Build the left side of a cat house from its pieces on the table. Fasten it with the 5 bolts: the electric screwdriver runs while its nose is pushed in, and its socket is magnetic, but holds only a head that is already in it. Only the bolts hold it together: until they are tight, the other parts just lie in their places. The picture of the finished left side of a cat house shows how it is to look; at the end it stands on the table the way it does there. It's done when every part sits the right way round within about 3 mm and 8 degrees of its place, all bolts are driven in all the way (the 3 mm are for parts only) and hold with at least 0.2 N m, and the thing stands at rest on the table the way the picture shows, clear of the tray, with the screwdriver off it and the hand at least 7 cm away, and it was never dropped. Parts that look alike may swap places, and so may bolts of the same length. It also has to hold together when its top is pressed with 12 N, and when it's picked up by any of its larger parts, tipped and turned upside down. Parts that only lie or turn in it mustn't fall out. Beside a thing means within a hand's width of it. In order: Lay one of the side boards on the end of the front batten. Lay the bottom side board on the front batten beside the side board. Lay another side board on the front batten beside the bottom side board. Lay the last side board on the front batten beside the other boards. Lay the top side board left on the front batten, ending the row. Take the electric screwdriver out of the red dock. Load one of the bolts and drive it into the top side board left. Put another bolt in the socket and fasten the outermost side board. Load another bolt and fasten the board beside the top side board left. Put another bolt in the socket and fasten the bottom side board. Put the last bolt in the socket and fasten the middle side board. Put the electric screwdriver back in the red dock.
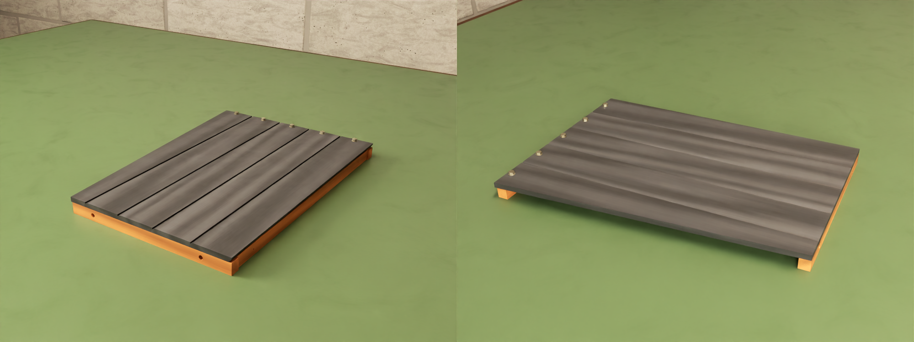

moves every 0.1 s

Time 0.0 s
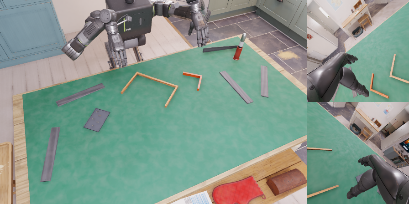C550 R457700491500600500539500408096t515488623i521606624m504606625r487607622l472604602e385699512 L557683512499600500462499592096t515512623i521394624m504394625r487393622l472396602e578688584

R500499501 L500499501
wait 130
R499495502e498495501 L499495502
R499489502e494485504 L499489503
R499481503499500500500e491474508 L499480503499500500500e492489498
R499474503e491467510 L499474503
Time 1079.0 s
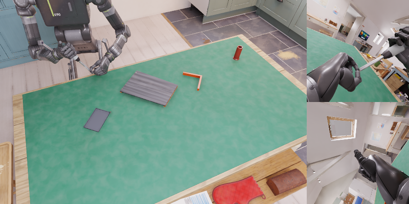C550 R395678503579446528522483404000t564595580i522540571m505538571r489535568l472543572e302741564 L404731499412530462466517592000t517459605i519447607m506455562r490457556l478458551e444738617

L502497499
L501498497
L500499497
L499500497
L498500498
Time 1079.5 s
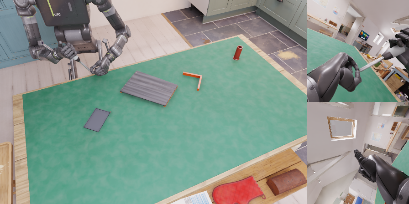C550 R395678503579446528522482404000t564595580i522540571m505538571r488535568l472543572e303741564 L405730498412530462466518592000t517459605i519447607m506455562r490457556l478458551e445738616

L497500500
L496499501501502500500
L497499500504506501500
L498498499506510501500
L499498498507512500500
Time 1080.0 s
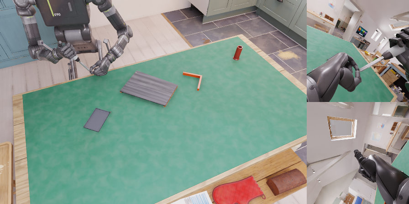C550 R395678503580446528522482404000t564595580i522540571m505538571r489535568l472543572e302741564 L404731498409531472475512596000t517459605i519447607m506455562r490457556l478458551e448737613

L499499498507513500500
L498499499507512501500
L498498499507512501500
L499498499507512501500
L499498498505511500500
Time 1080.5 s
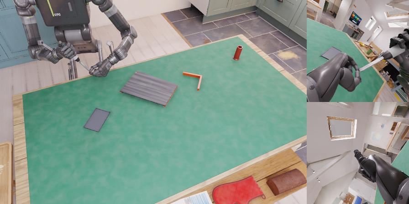C550 R395678503580447528522482404000t564595580i522540571m505538571r489535568l472543572e302741563 L404731499405531496495500600000t517459605i519447607m506455562r490457556l478458551e456733604

L499499499503506500500
hold
hold
hold
hold
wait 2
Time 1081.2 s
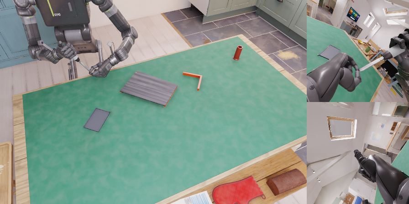C550 R395678503580447528522482404000t564595580i522540571m505538571r489535568l472543572e302741564 L404731499405531499499499600000t517459605i519447607m506455562r490457556l478458551e458732601

L499499500501501499500
L499499500503505499500
L499500500505509499500
L499501500507512500500
L500500499507512500500
